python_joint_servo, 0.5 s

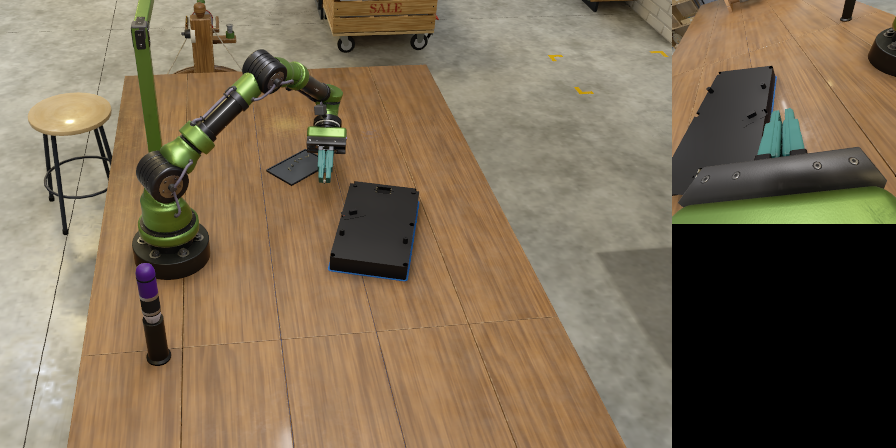R joints -27 52 19 80 -95 135 -73, 364 133 863, -15 -85 -50, -98 17 0, 6. Camera 143 -1389 1902, 13 78 -61, 99 -14 3
arm.servo_j([-0.464, 0.906, 0.334, 1.402, -1.666, 2.355, -1.278])
arm.gripper.move(0.006)

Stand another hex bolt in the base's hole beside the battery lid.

arm.servo_j([-0.491, 0.820, 0.350, 1.735, -1.911, 2.021, -1.177])
arm.gripper.move(0.000)
